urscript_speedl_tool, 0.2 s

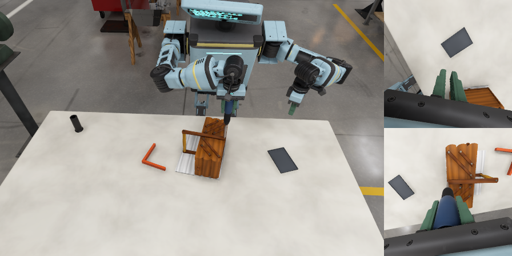R 153 722 814, 0 100 0, -100 0 5, 34. L 453 771 860, 0 100 0, -54 0 -84, 11. Base. Camera 1823, 0 71 70, 100 0 0

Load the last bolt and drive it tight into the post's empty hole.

speedl(in_tool([0.002, 0.000, 0.006, 0.00, 0.00, 0.00]), a=5) # right
rq_move(254) # right
speedl(in_tool([0.000, 0.000, 0.000, 0.00, 0.00, 0.00]), a=5) # left
rq_move(230) # left
set_base([0.000, 0.000, 0.00])
